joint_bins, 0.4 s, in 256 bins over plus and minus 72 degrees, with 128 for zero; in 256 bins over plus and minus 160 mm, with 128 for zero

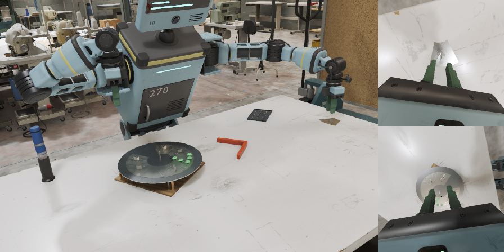R joints 131 72 -64 129 -64 115 -10, 347 -330 286, 0 0 -100, -95 30 0, 30. L joints 116 72 -93 62 -88 82 56, 502 640 59, 0 1 -100, 91 -41 0, 26. Torso joints 350. Base. Camera 1416 -690 645, -79 47 -39, 53 84 -6

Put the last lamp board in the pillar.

128 128 128 128 128 128 128 69 128 128 128 128 128 128 128 67 128 128 128 128
